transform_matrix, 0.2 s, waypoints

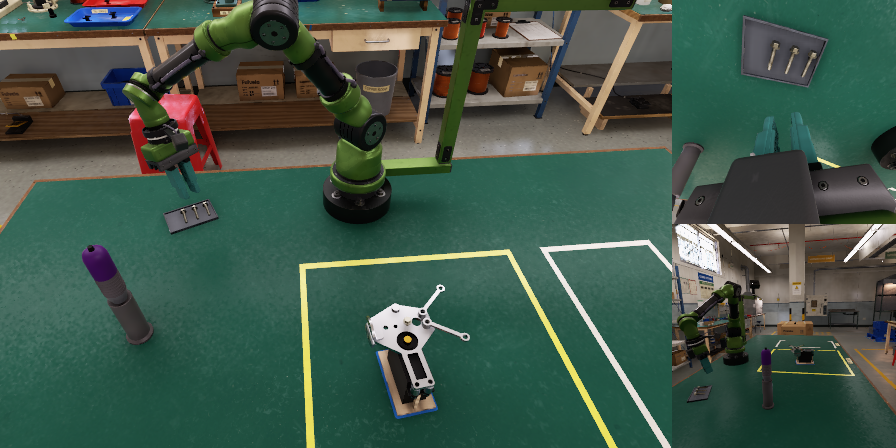R 55 -383 109, 17 18 -97, -74 67 -1, 19. Camera 801 -128 683, -73 7 -68, 9 100 0
matrix: -0.649 -0.741 0.171 0.055 -0.719 0.672 0.180 -0.383 -0.248 -0.005 -0.969 0.109; gripper: 0.019

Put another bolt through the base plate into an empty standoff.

matrix: -0.862 -0.391 0.323 -0.020 -0.364 0.920 0.141 -0.380 -0.353 0.004 -0.936 0.074
